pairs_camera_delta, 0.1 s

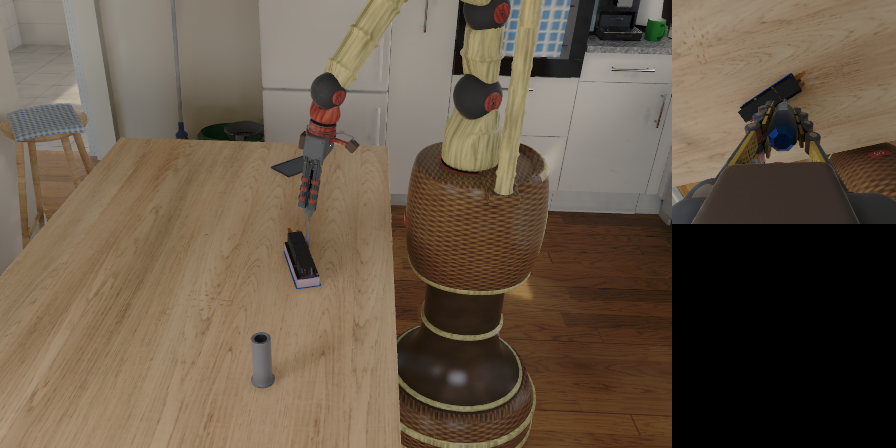R -63 -65 1664, -17 85 49, 27 -44 86, 29. Base. Camera 944, 1 -87 -49

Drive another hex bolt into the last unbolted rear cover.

position x=+0 y=+1 z=+1 grip=-14 | base forward=+0 left=+0 turn_left=+0.0
